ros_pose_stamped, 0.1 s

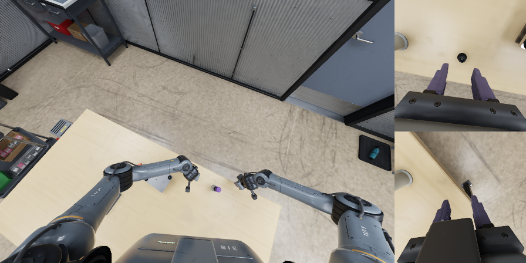R 240 -280 104, 0 0 -100, 64 -77 0, 44. L 260 40 100, -1 -1 -100, 34 94 -1, 48. Base. Camera 216 4 1055, 36 2 -93, 7 -100 0
right_pose: {position: {x: 0.2398, y: -0.2796, z: 0.1038}, orientation: {x: 0.941, y: 0.339, z: 0.001, w: 0.001}}
right_gripper: {position: 0.0445}
left_pose: {position: {x: 0.2604, y: 0.0403, z: 0.1000}, orientation: {x: -0.174, y: -0.985, z: 0.004, w: 0.002}}
left_gripper: {position: 0.0484}
base: {forward: 0.0000, left: 0.0000, turn_left: 0.000}

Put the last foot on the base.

right_pose: {position: {x: 0.2398, y: -0.2796, z: 0.1038}, orientation: {x: 0.941, y: 0.339, z: 0.002, w: 0.001}}
left_pose: {position: {x: 0.2613, y: 0.0424, z: 0.0890}, orientation: {x: -0.174, y: -0.985, z: 0.004, w: 0.002}}
base: {forward: 0.0001, left: -0.0001, turn_left: 0.000}
